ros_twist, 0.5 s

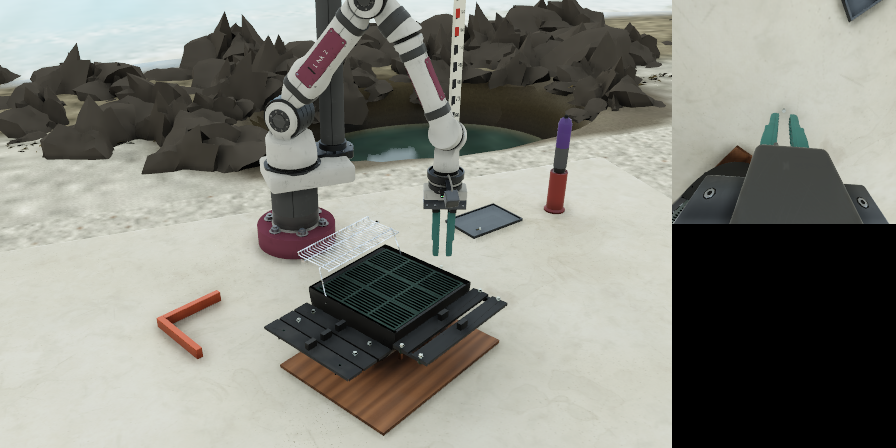R 222 245 50, 0 0 -100, 37 93 0, 14. Camera 1349 -300 773, -85 24 -47, 29 96 -3

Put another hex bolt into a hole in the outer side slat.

twist: {linear: {x: -0.002, y: 0.000, z: -0.035}, angular: {x: 0.00, y: 0.00, z: 0.00}}
gripper: {position: 0.014}
